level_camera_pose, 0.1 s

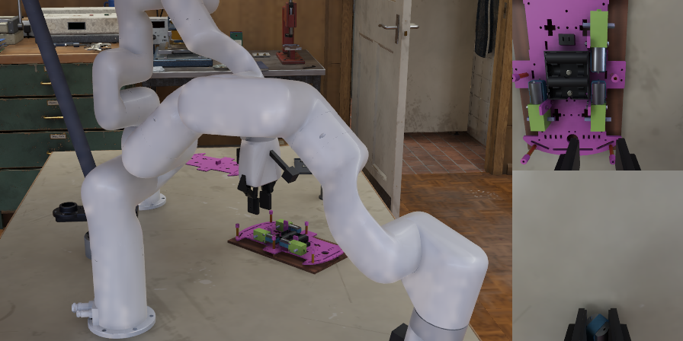R 223 674 961, -16 98 14, -66 0 -75, 19. L 6 599 1654, 1 100 -1, -67 0 -74, 33. Camera 709, 0 30 95, 100 0 0
R556669490484598514434500425019 L501650664501600499433500426033

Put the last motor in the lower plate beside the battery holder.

R555664491484598515434500425009 L505647662501600498441499419035
